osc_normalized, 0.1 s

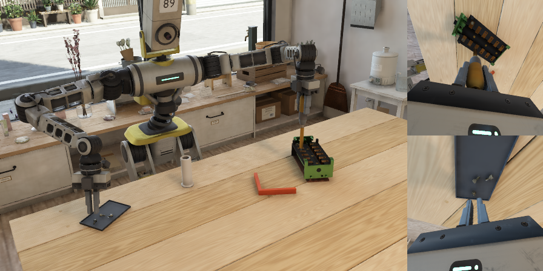R 381 -421 52, 24 -16 -96, 55 83 0, 10. L 459 375 245, 0 0 -100, 99 -10 0, 29. Base. Camera 1512 -602 760, -81 43 -40, 48 87 -5

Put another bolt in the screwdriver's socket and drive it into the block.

[0.000, 0.000, 0.000, 0.000, 0.000, 0.000, 0.81, 0.000, 0.001, -0.013, 0.000, 0.000, 0.000, 0.64, 0.000, 0.000, 0.000]
